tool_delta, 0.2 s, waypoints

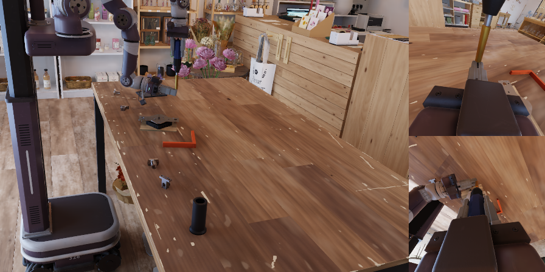R -93 364 1716, 1 100 0, 99 -1 -15, 33. L -101 545 1716, 98 16 -15, -15 0 -99, 2. Base. Camera 1426, 3 40 91, 100 -7 0

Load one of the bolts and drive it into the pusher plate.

R500499500501501500490 L501500499500500500498 B500500500
